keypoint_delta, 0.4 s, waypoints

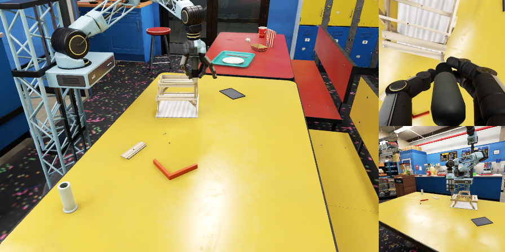R 21 489 1379, 3 100 2, 99 -3 14, 25, tips 0 -22 175, 30 17 178, 0 27 177, -30 95 176. Base. Camera 729, 0 49 87, 100 1 0

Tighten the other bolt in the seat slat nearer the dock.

R500502500514500502486500498t500523490i500478490m500478492r500500500 B500500500
